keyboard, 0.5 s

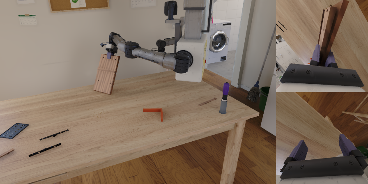R 195 642 2004, 0 100 0, 34 0 94, 94. L -256 500 1725, -27 87 -41, 48 49 73, 16. Base. Camera 763, -2 43 90, 100 4 0

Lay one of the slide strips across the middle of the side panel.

L> a13 r31 s22 x15
